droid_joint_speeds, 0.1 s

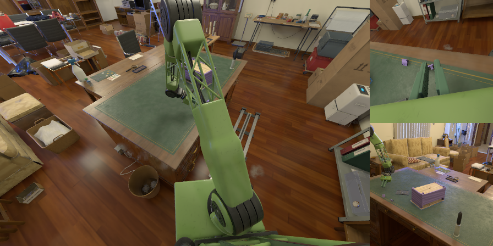R joints -17 47 113 -58 68 -16, 744 7 94, -9 -85 -52, -99 14 -5, 15. Torso joints 580. Base. Head -5 50. Camera 16 188 737, 64 -6 -77, -9 -100 0

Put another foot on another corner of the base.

[-0.04, 0.24, 0.05, -0.39, 0.02, 0.08, 0.86, 0.001, 0.000, 0.000, 0.00, 0.00, 0.00]
